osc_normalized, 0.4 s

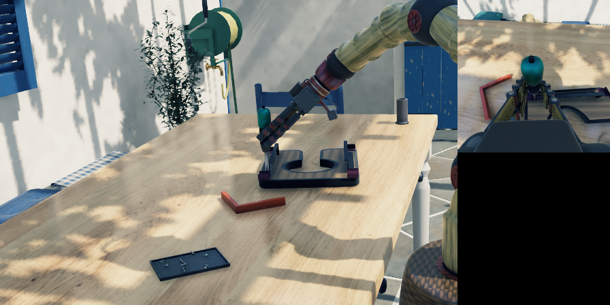R 592 -378 142, 73 14 -67, 19 -98 0, 30. Base. Camera 21 1320 591, 36 -89 -26, -93 -36 -8

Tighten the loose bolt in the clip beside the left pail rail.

[0.030, 0.001, 0.033, -0.009, 0.051, 0.000, 1.00, 0.000, 0.000, 0.000]
